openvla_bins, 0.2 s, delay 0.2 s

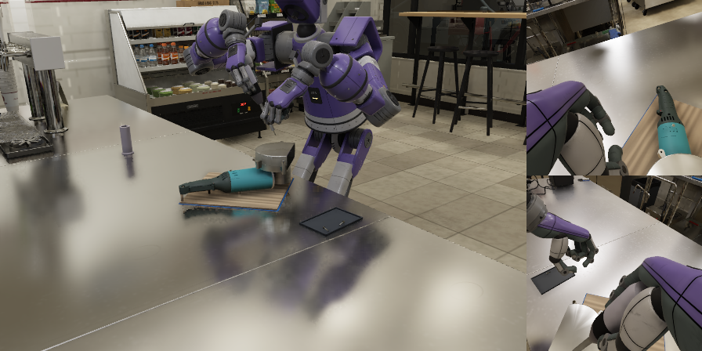R -32 -271 1486, 45 85 29, -34 46 -82, 29, tips 15 22 124, 23 66 125, 7 67 126, -10 43 56. L 34 -145 1375, -12 80 59, 74 -32 59, 7, tips 18 -32 106, 18 -63 108, 6 -44 74, -10 -40 66. Base. Camera 572, -2 -94 -34

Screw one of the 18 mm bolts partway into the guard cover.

145 122 136 117 82 133 38 128 128 128 128 128 128 128 128 128 128 128 128 137 121 131 114 131 123 18 128 128 128 128 128 128 128 128 128 128 128 128 128 128 128
